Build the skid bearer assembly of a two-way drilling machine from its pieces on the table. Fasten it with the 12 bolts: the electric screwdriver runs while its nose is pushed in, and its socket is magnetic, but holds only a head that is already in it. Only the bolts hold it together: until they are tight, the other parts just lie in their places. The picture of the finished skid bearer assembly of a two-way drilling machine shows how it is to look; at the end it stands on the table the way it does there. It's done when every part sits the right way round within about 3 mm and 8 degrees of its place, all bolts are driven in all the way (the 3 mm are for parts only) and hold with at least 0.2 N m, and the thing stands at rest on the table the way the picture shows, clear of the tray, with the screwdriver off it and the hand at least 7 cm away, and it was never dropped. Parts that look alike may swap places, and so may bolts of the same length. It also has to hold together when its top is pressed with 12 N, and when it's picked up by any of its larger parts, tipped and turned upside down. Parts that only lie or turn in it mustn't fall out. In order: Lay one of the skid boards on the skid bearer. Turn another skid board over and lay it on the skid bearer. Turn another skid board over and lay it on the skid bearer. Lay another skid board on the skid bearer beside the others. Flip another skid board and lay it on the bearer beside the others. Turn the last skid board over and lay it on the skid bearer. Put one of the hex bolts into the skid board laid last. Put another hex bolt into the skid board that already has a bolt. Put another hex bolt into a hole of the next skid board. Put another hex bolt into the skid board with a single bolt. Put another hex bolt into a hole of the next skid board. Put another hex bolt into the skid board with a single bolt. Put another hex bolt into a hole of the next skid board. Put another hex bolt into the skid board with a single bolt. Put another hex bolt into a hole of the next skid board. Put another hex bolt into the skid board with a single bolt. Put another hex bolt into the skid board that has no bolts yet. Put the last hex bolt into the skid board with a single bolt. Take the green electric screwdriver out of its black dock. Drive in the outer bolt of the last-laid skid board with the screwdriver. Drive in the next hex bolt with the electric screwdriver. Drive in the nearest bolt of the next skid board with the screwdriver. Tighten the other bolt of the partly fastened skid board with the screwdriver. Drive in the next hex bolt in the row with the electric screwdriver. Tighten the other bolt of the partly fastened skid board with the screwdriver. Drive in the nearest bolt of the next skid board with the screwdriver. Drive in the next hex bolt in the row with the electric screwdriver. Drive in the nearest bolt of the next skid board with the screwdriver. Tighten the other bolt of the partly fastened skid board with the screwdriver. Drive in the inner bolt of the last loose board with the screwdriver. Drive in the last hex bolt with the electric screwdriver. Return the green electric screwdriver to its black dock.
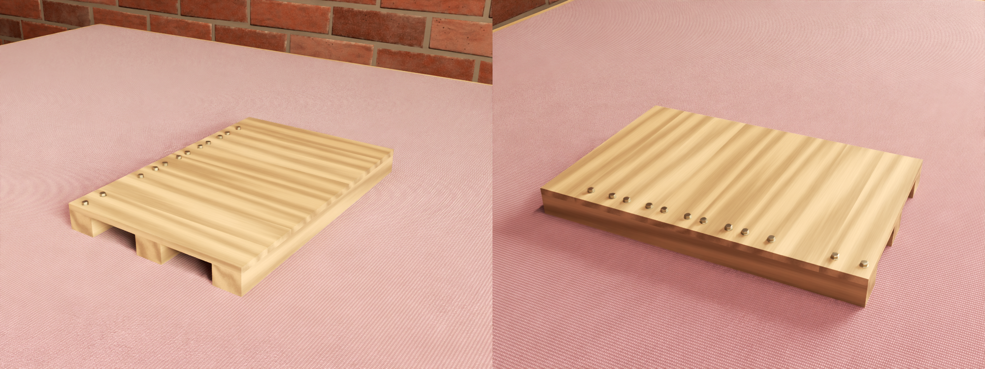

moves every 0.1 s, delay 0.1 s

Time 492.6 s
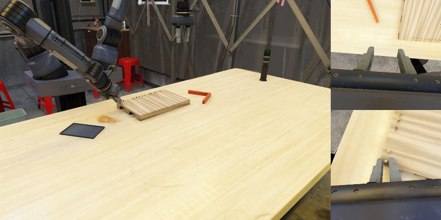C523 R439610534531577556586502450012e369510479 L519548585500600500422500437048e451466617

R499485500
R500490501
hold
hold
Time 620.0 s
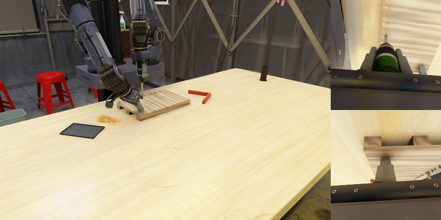C523 R469612510544579543429500571000e409499507 L466586556500600501563500423038e458468606

L500502501
L500499501
L500496501
L499493501
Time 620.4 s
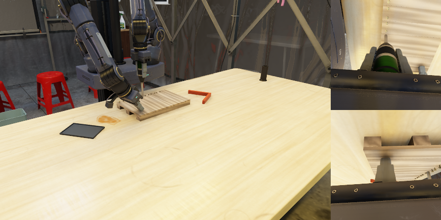C523 R469612510544579543429500571000e409499507 L466585556500600501563501423038e458468607

L499491500
L496488498
L493491496
L491495493
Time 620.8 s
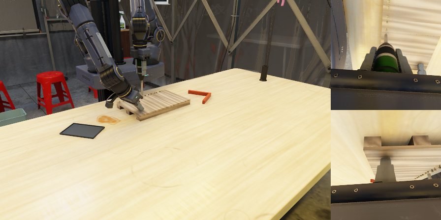C523 R469612510544579543429500571000e409498507 L465582555500600501563501423038e458467609

L490499494
R499503501 L492501496
L496501498499500500500
R499502501 L499500499
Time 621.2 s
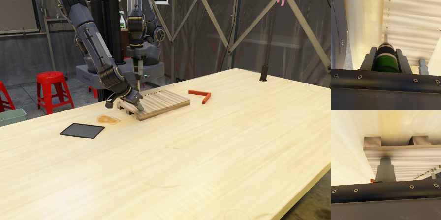C523 R469612510544579543429500571000e409499507 L461582552500600501563501423038e456468608

hold
hold
hold
hold
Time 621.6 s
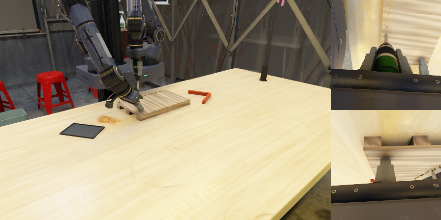C523 R469612510544579543429500571000e409499507 L461582552500600500563500423038e456468608

hold
hold
hold
hold
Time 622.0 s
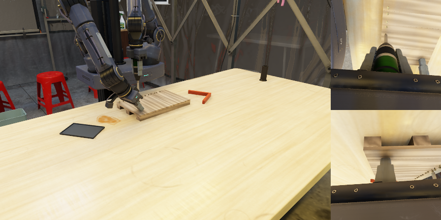C523 R469612510544579543429500571000e409499507 L461582552500600500563500423038e456468608

hold
hold
hold
hold
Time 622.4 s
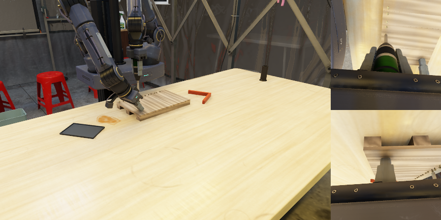C523 R469612510544579543429500571000e409499507 L461582552500600500563500423038e456468608

hold
hold
hold
hold
